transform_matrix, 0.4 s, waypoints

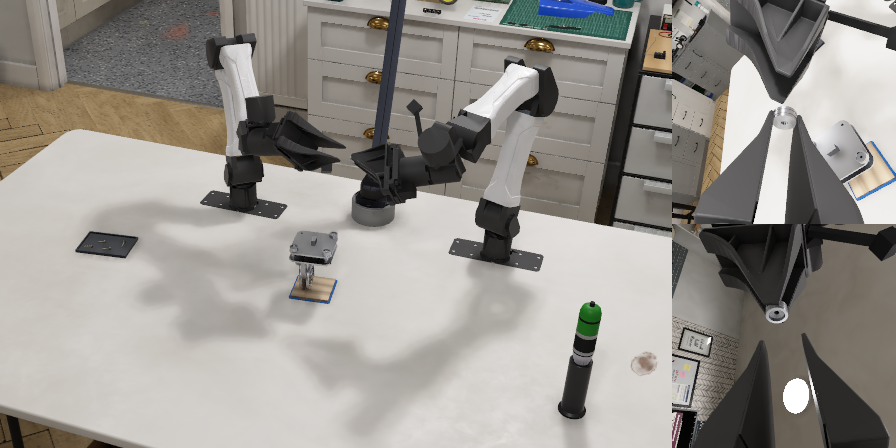R 265 0 293, 36 87 34, -80 10 59, 27. L 272 46 294, 10 -96 -27, -58 17 -80, 16. Camera 1810 527 1150, -80 -27 -53, -33 94 2
right matrix: -0.482 -0.799 0.358 0.265 0.487 0.095 0.868 0.000 -0.728 0.593 0.343 0.293; gripper: 0.027
left matrix: -0.812 -0.575 0.101 0.272 -0.238 0.168 -0.957 0.046 0.534 -0.801 -0.273 0.294; gripper: 0.016

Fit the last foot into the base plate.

right matrix: -0.494 -0.793 0.357 0.267 0.483 0.091 0.871 0.006 -0.723 0.603 0.338 0.289
left matrix: -0.811 -0.575 0.102 0.272 -0.240 0.169 -0.956 0.046 0.533 -0.800 -0.275 0.294; gripper: 0.013
